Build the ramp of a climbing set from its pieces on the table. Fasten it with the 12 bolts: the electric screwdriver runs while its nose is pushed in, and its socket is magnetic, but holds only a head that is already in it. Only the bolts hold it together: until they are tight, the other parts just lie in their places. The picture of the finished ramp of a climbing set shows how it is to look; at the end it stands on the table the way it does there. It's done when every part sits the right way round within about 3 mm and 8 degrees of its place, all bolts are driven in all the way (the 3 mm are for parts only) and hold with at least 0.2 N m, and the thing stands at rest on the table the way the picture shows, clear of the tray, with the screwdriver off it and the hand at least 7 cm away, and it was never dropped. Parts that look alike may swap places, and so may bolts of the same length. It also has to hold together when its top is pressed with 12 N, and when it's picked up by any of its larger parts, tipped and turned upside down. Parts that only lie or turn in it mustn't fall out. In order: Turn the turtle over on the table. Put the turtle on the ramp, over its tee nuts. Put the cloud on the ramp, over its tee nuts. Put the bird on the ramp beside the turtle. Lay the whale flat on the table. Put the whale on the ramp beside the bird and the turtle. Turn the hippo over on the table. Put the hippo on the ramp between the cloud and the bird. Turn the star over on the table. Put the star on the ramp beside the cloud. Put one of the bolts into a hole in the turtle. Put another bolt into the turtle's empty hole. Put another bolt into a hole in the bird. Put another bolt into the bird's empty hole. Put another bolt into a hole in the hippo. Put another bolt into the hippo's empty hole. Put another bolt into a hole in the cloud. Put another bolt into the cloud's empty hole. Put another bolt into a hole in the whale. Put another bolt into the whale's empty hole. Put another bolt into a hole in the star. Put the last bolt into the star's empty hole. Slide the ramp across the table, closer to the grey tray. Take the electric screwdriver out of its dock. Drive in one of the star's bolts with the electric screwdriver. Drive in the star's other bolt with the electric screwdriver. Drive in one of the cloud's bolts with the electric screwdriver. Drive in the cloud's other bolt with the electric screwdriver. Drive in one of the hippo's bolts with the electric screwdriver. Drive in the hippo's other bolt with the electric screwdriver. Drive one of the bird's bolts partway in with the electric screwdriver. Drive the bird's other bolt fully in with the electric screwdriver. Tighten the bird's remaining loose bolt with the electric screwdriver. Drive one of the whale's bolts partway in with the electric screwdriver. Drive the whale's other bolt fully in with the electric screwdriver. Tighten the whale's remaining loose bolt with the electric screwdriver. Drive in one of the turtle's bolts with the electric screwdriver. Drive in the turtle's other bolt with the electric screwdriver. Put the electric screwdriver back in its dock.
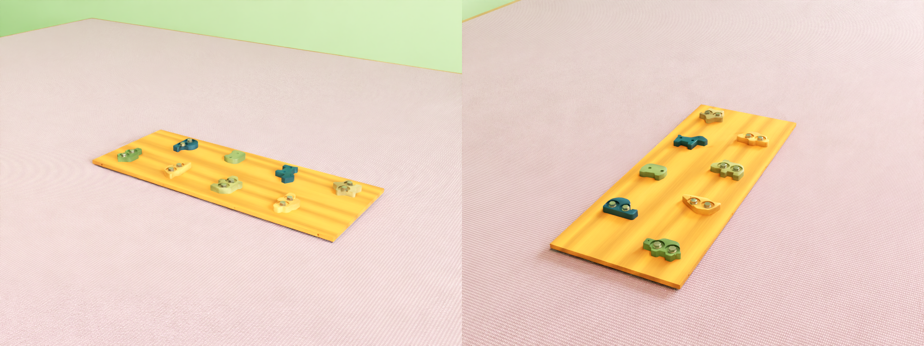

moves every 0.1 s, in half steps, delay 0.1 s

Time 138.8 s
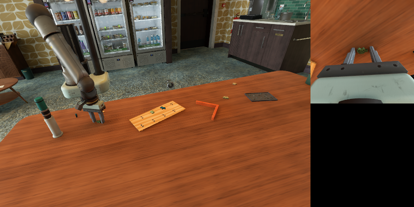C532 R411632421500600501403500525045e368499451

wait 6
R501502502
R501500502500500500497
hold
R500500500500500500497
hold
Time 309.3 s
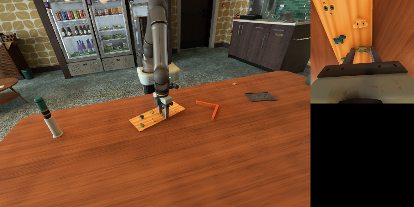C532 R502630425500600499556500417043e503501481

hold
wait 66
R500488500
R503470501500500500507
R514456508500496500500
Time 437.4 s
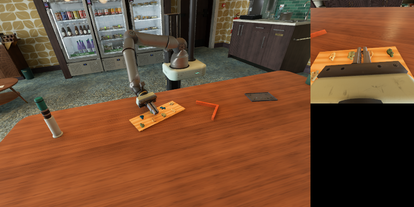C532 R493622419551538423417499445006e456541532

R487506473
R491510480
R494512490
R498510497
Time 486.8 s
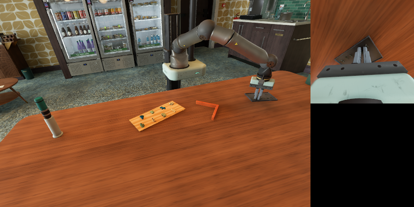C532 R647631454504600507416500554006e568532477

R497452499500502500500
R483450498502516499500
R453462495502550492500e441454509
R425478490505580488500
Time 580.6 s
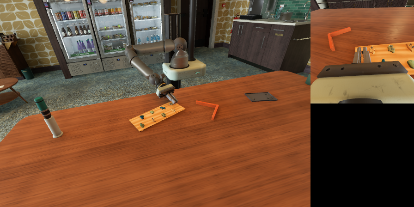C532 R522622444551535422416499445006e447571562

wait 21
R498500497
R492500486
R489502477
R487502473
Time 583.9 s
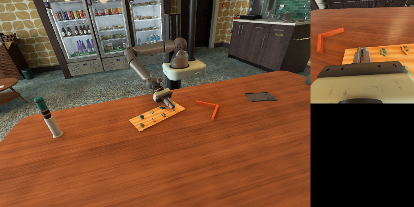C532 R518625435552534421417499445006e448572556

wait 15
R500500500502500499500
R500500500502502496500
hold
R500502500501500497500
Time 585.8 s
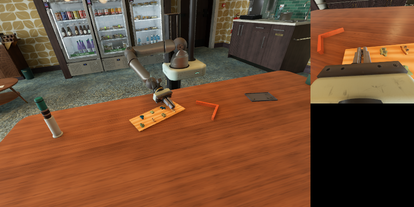C532 R517625435552534422416501445006e448572556

R500504500
R500506500
R500506500
hold
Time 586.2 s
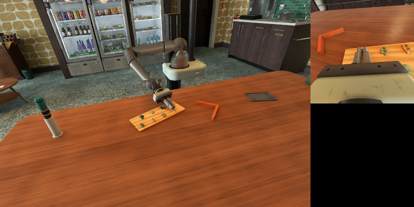C532 R517626435552534422416502445006e448573556

hold
hold
hold
hold
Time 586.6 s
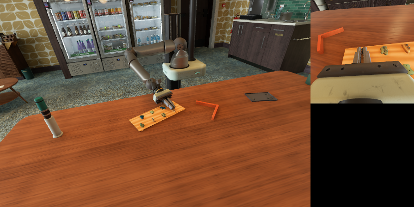C532 R518626435552534422416502445006e448573556

hold
hold
hold
hold
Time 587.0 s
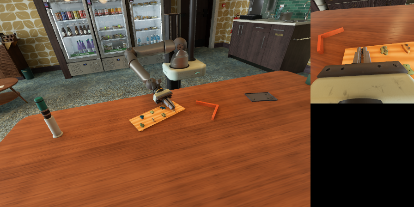C532 R518626435552534422416502445006e448573556

hold
hold
hold
hold
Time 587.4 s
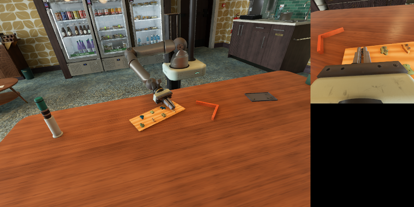C532 R518626435552534422416502445006e448573556

hold
hold
hold
hold
hold
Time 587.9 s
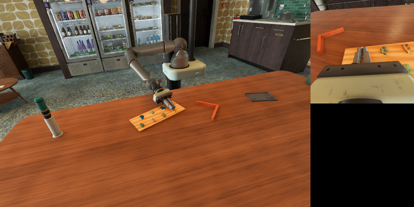C532 R518626435552534422416502445006e448573556

hold
R499504498501500502500
hold
R502502499501500502500
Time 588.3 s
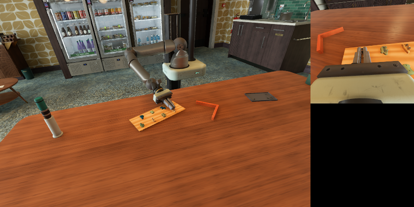C532 R517626435552535422416502445006e448573555

R500502500
hold
hold
hold
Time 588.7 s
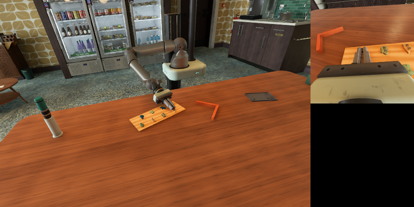C532 R518626435552535422416502445006e448573555

hold
hold
R500500500500500500514
R500500500500500500506
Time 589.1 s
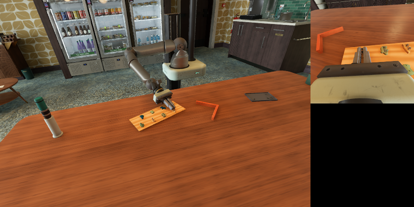C532 R518626435552535422416502445006e448573555

hold
hold
hold
hold
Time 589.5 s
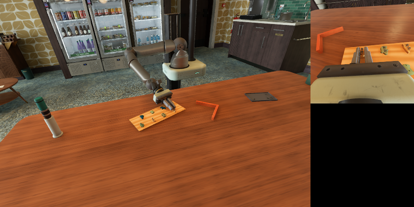C532 R517626435552535422416502445012e448573555

hold
hold
hold
hold
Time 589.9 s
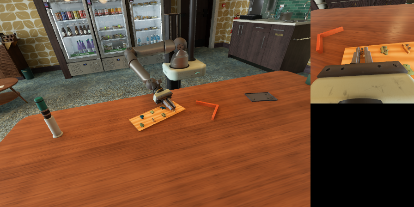C532 R518626435552535422416502445012e448573555

hold
hold
hold
hold
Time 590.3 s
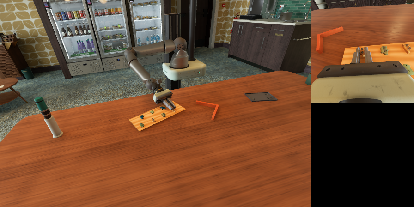C532 R518626435552535422416502445012e448573555

hold
hold
hold
hold
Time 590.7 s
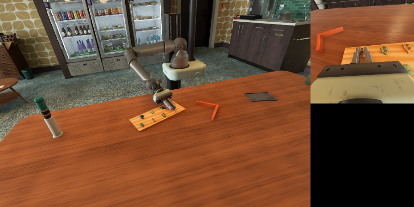C532 R518626435552535422416502445012e448573555

hold
hold
hold
hold
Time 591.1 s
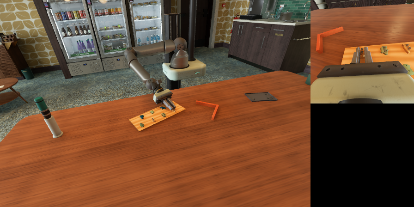C532 R518626435552535422416502445012e448573555

hold
hold
hold
hold
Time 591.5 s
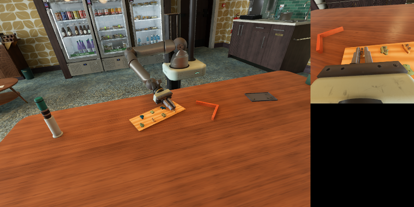C532 R518626435552535422416502445012e448573555

hold
hold
hold
hold
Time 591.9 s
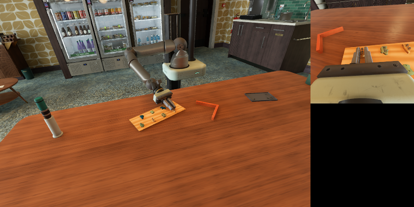C532 R518626435552535422416502445012e448573555

hold
hold
hold
hold
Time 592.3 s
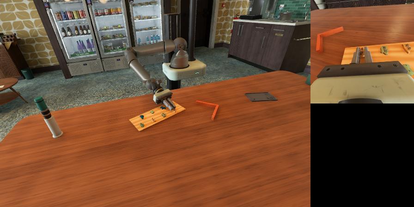C532 R518626435552535422416502445012e448573555

hold
hold
hold
hold
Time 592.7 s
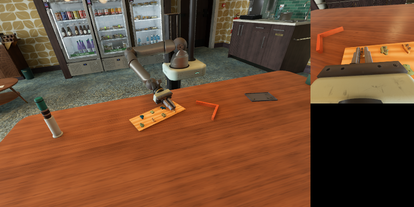C532 R518626435552535422416502445012e448573555

hold
hold
hold
hold
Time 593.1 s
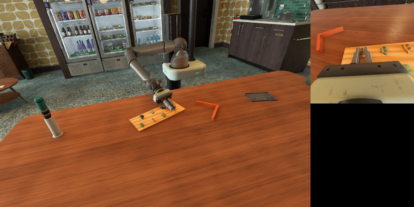C532 R518626435552535422416502445012e448573555

hold
hold
hold
hold
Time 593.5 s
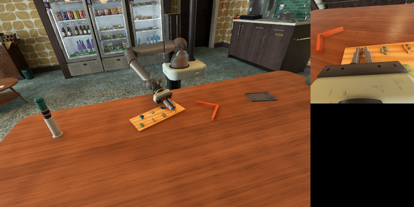C532 R518626435552535422416502445012e448573555

hold
hold
hold
hold
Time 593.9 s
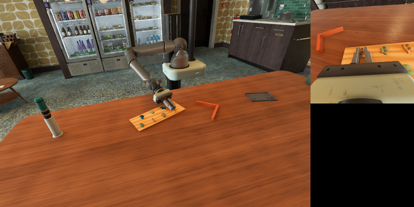C532 R518626435552535422416502445012e448573555

hold
hold
R498496501
R495486507503500501500
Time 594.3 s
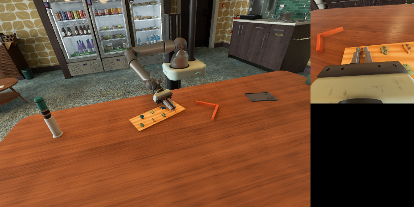C532 R518626435552535422416502445012e448573555

R495472512509500504488
R498460513519498512500
R512456514528496516500
R551470517531492514500
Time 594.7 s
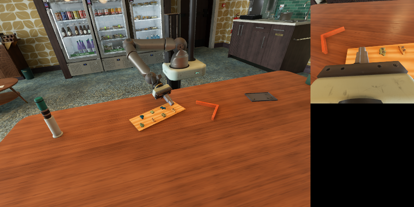C532 R517620437550546426417502445000e448557553

R587488519530488508500
R602498520528486505500
R602502520526484506500
R603504519525484507500
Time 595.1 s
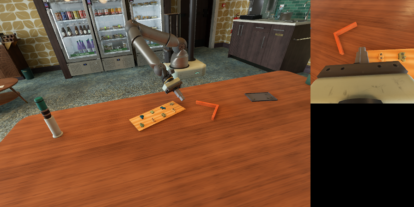C532 R536617442553564443422510439000e460527535

R602502517523484508500
R602500520522484510500
R602500520523486512500
R602502517521486513500e637436437
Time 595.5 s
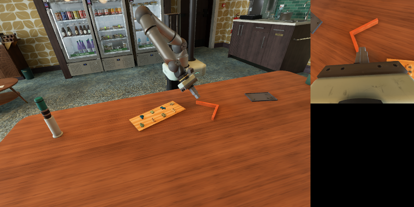C532 R558617446553576462428517432000e482509516

R606502515520486514500
R604502516520486514500
R602502517518488515500
R598502517516488516500
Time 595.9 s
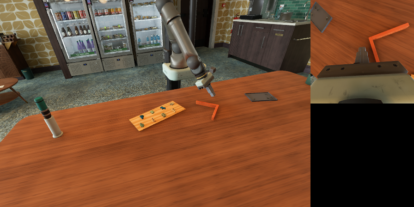C532 R581618449548585480434520428000e514497504

R598502517515488517500
R599500519513490518500e634490503
R603500521511490519500
R604500520512490521500
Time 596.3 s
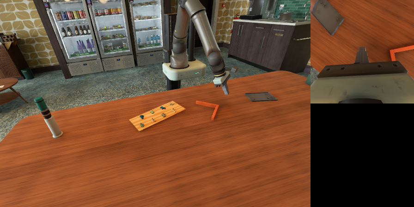C532 R602618453538592493437520425000e545492502

R607500521510492522500
R607500521508494521500
R605502522508494521500e601528518
R606502519506494522500
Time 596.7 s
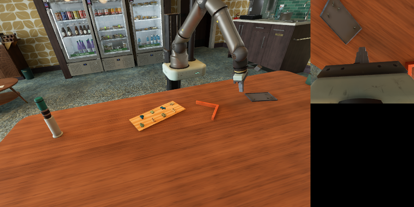C532 R626618458523597502438516423000e572495506

R604500516504496523500e606540531
R603500519501498522500e616548544
R604504520501498522500e615558551
R598508522500498521500e608570551
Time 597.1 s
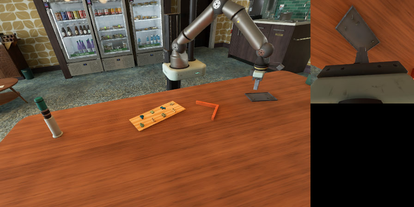C532 R646618461508600505438509422000e595504513

R587516519499498519500e591576542
R558526512498498513500e563562526
R526534506499500505500e539542515
R507524500
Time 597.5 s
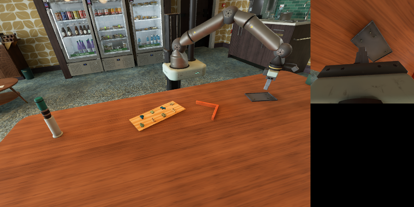C532 R664622465493600505439500421000e615519521

hold
hold
hold
hold
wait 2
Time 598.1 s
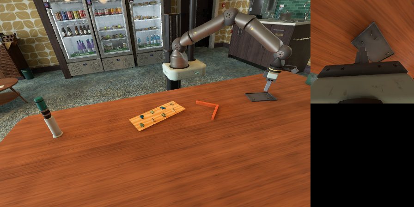C532 R665625465493600505439500421000e617522522

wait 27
R506506494498500497500
R517512485493500492500
R520514483492500491500
R515514489494500494500
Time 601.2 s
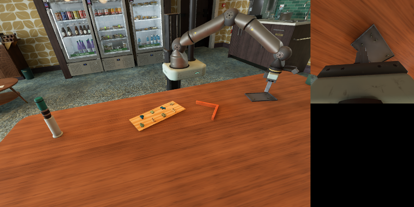C532 R666626463496600503439499421000e617523522

R508512493
R503510498499500498500
R500508500
R497508502
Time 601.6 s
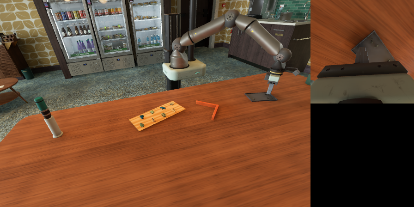C532 R669629462499600500439499421000e618524521

R496506505
R493504508
R490502510
R487502510
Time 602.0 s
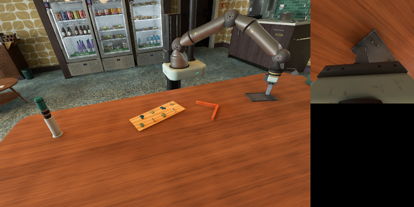C532 R668630463499600500439499421000e618524521

R490500506
R493500504
R498498504
R498496504
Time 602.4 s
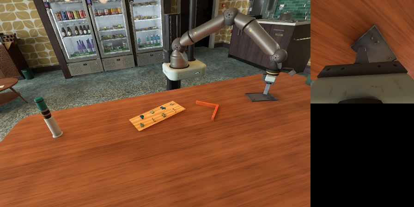C532 R666630464499600500439499421000e617522522

hold
hold
hold
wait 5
R500498500500500500514
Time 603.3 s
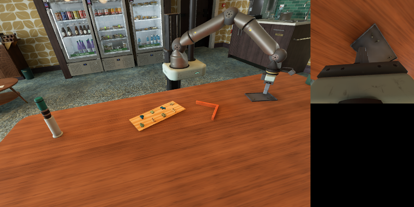C532 R665629465499600500439499421000e617521523

R498492501500500500510
R497482502501500502500
R491480508506500506500
R485484511509500511500
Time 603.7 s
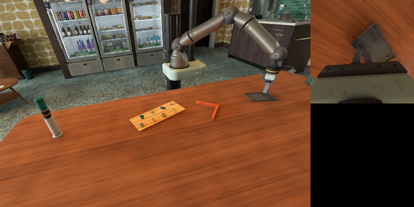C532 R665626465498600501439500421010e616520523

R488492507508500509500
hold
R500500500
hold
